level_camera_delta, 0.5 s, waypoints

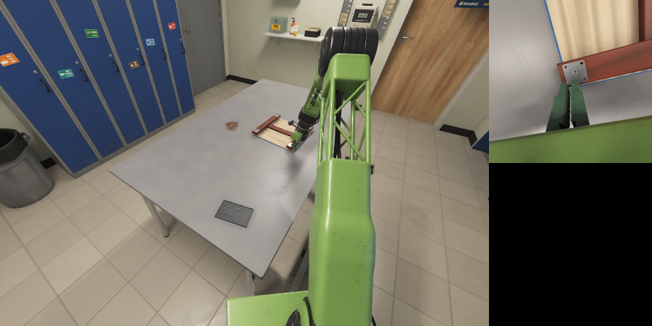R 291 719 937, -16 98 13, 62 0 79, 6. Base. Head -5 42. Camera 748, 0 67 74, 100 0 0

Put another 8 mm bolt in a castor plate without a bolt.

R500499501500500500494 B500500500 E501500
